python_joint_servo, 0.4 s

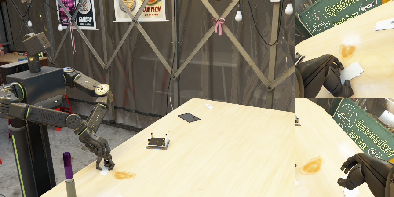R joints 100 36 -115 80 -97 34 -148, 661 -151 161, 5 7 -100, 93 36 7, 20, tips 12 23 104, 20 55 105, 5 55 105, -8 34 56, -18 33 50. L joints 79 3 -117 77 42 -66 132, 566 -47 -2, 11 -24 -97, -88 -48 1, 18, tips 13 -18 90, 14 -61 91, 5 -37 58, -9 -35 52, -18 -34 47. Torso joints 681. Base. Camera 1573 -1066 837, -55 78 -31, 82 56 -5
right.servo_j([1.739, 0.625, -2.010, 1.392, -1.699, 0.587, -2.575])
right.gripper.move(0.020)
right.move_thumb(0.012, 0.023, 0.104)
right.move_index(0.020, 0.055, 0.105)
right.move_middle(0.005, 0.055, 0.105)
right.move_ring(-0.008, 0.034, 0.056)
right.move_little(-0.018, 0.033, 0.050)
left.servo_j([1.386, 0.052, -2.045, 1.340, 0.731, -1.149, 2.300])
left.gripper.move(0.018)
left.move_thumb(0.013, -0.018, 0.090)
left.move_index(0.014, -0.061, 0.091)
left.move_middle(0.005, -0.037, 0.058)
left.move_ring(-0.009, -0.035, 0.052)
left.move_little(-0.018, -0.034, 0.047)
torso.move(0.681)
base.move(0.000, 0.000, 0.000)

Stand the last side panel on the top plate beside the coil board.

right.servo_j([1.739, 0.623, -2.011, 1.392, -1.701, 0.588, -2.572])
right.gripper.move(0.019)
left.servo_j([1.415, 0.149, -2.079, 1.428, 0.669, -0.998, 2.182])
left.gripper.move(0.016)
left.move_thumb(0.014, -0.020, 0.090)
left.move_index(0.014, -0.060, 0.091)
left.move_little(-0.017, -0.034, 0.047)
